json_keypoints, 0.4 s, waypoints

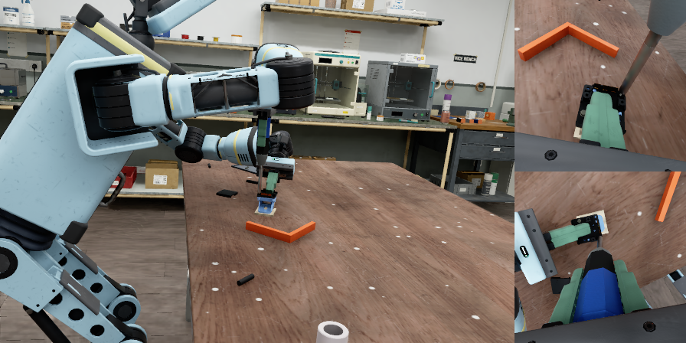R 461 -27 208, 0 0 -100, -50 -87 0, 33. L 498 -17 64, -44 -76 -48, -86 51 -1, 0. Base. Camera 6 -1199 422, 35 91 -23, 94 -34 7
{"right": {"points": [461.4, -27.0, 327.6, 474.2, -4.6, 207.5, 448.0, -50.1, 207.7]}, "left": {"points": [551.5, 74.0, 122.1, 489.8, -11.7, 64.4, 507.0, -21.9, 64.5]}, "base": [0.0, 0.0, 0.000]}

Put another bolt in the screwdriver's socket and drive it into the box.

{"right": {"points": [462.6, -27.5, 323.3, 467.5, -18.6, 203.3, 456.9, -37.1, 203.3]}, "left": {"points": [550.9, 73.0, 114.4, 489.5, -11.6, 54.7, 506.7, -21.8, 54.7]}}
